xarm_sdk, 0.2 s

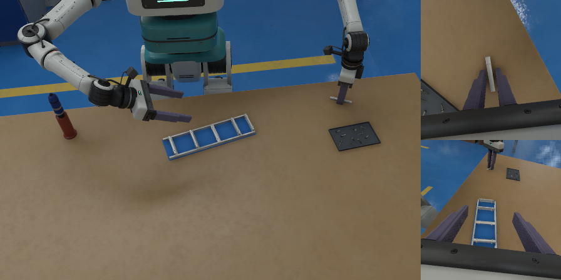R 447 24 951, -23 84 -50, 97 26 0, 96. L 272 580 773, 0 0 -100, -93 37 0, 20. Base. Camera 1350 150 1920, -62 -3 -78, 1 100 -5
right.set_servo_cartesian([446.8, 24.0, 950.7, -179.8, -60.0, 105.0])
right.set_gripper_position(639)
left.set_servo_cartesian([272.5, 580.5, 772.8, 179.9, -0.1, -111.4])
left.set_gripper_position(134)
base.move(0.0, 0.0, 0.0)

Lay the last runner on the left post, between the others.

left.set_servo_cartesian([273.4, 580.7, 773.0, 179.9, -0.1, -111.4])
base.move(-0.1, -0.2, 0.0)
